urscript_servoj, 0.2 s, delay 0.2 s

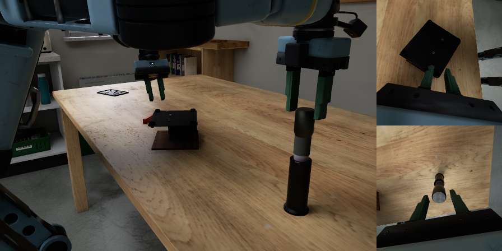R joints 100 70 -71 90 -94 96 19, 493 -482 206, 0 1 -100, 0 -100 -1, 52. L joints 119 38 -115 106 -64 41 -50, 450 71 128, -10 -56 -82, -99 17 0, 27. Torso joints 431. Base. Camera 50 -855 356, 46 83 -31, 87 -49 -2
servoj([1.7497, 1.2225, -1.2359, 1.5736, -1.6452, 1.6803, 0.3331]) # right
rq_move(135) # right
servoj([2.0754, 0.6704, -2.0114, 1.8529, -1.1226, 0.7117, -0.8679]) # left
rq_move(194) # left
set_torso([0.431])
set_base([0.000, 0.000, 0.0000])

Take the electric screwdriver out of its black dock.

servoj([1.6616, 1.2200, -1.2596, 1.5660, -1.6761, 1.5717, 0.3277]) # right
